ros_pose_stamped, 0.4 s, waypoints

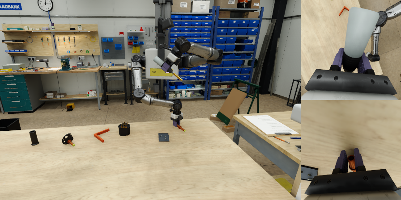R 314 166 23, 0 0 -100, -70 71 0, 20. L 574 92 533, -10 -57 -82, -98 18 0, 37. Base. Camera 1669 213 689, -93 -19 -32, -19 98 -1
right_pose: {position: {x: 0.3139, y: 0.1662, z: 0.0235}, orientation: {x: 0.379, y: -0.925, z: 0.000, w: 0.000}}
right_gripper: {position: 0.0203}
left_pose: {position: {x: 0.5739, y: 0.0924, z: 0.5326}, orientation: {x: 0.612, y: -0.731, z: 0.194, w: 0.230}}
left_gripper: {position: 0.0374}
base: {forward: 0.0000, left: 0.0000, turn_left: 0.000}

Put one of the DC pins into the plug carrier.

right_pose: {position: {x: 0.3139, y: 0.1659, z: 0.0367}, orientation: {x: 0.377, y: -0.926, z: 0.000, w: 0.001}}
right_gripper: {position: 0.0000}
left_pose: {position: {x: 0.5744, y: 0.0928, z: 0.5338}, orientation: {x: 0.612, y: -0.731, z: 0.195, w: 0.231}}
left_gripper: {position: 0.0000}
